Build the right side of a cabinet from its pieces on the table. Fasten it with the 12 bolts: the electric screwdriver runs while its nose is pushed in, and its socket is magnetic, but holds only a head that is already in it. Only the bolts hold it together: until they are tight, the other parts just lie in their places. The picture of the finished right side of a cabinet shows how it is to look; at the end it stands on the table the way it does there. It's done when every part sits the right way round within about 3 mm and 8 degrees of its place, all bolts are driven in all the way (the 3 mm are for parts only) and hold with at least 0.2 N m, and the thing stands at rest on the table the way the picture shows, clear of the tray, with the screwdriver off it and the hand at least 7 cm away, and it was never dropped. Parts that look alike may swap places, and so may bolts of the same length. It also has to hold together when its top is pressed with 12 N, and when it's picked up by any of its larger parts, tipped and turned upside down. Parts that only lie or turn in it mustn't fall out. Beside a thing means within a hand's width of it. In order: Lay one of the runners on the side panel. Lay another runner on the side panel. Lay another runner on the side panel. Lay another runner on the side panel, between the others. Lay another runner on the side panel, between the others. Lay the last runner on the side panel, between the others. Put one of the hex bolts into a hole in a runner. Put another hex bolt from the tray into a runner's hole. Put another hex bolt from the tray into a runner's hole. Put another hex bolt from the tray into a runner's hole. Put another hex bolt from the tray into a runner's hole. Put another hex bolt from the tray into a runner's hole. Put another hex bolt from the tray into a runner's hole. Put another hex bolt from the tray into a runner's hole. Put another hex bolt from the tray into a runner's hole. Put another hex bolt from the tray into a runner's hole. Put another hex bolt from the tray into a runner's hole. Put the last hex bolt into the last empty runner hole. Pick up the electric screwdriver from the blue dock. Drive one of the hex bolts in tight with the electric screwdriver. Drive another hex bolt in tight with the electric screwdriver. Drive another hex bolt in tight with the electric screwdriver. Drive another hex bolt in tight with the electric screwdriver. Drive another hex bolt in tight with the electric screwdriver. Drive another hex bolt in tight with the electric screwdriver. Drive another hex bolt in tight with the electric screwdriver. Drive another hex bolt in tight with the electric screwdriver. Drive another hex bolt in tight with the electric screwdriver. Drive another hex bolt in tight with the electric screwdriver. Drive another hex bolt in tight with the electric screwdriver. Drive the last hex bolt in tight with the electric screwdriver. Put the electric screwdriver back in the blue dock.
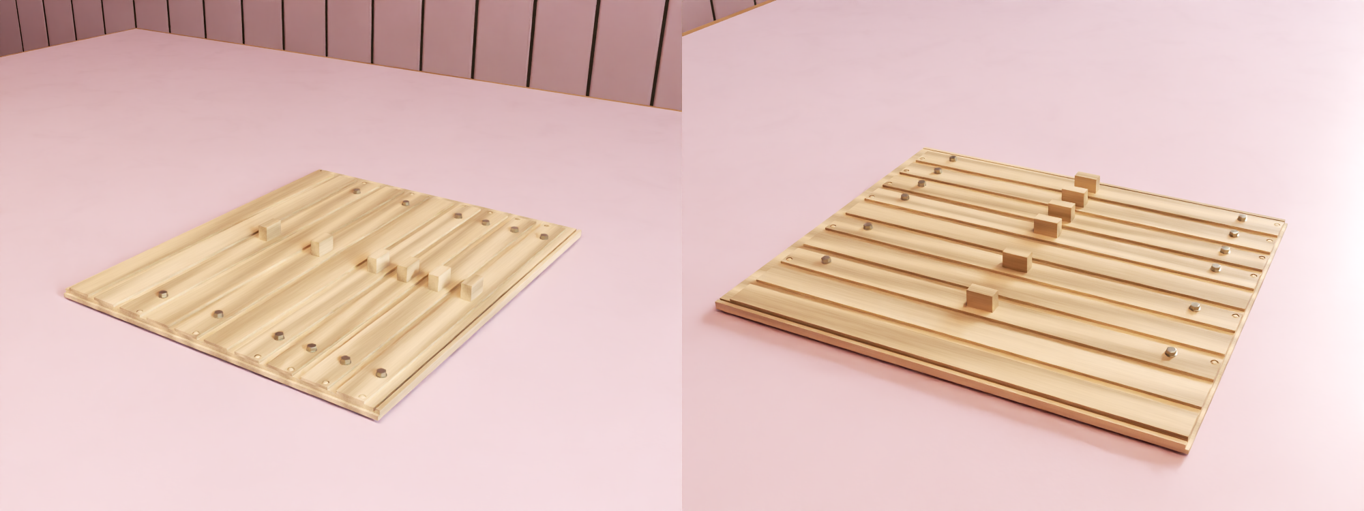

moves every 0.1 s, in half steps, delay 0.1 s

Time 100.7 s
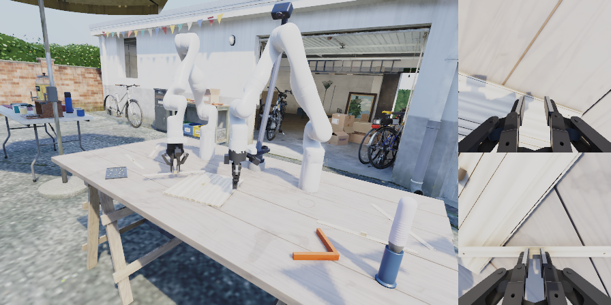C516 R443605522501600499405500470017e449457563 L516602483499600500501500400032e553454497

R550498475500550500500 L592500444500472500500
R551496477500550500500 L592498444500472500500
R550496475500550502500 L592496442500472500500
R550496473500548502500 L594498445500472500500
R550498475500548500500 L592498444500472500500
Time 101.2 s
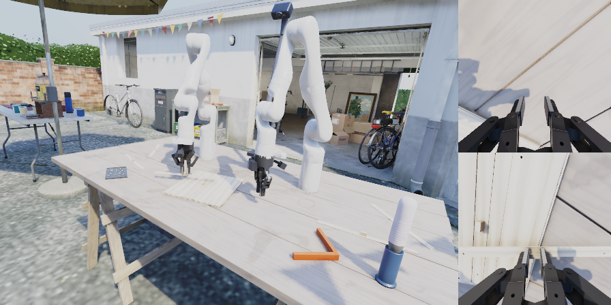C516 R456604516500600499401500516017e463457558 L541602468499600500526500404032e566450489

R549498477500550500500 L592498444500472498500
R550496475500550500500 L590498442498474498500e540496473
R549498477500548500500 L594500443500474498500
R549498477500548500500 L594500443500472500500
R549498477500550500500 L592500442500472500500
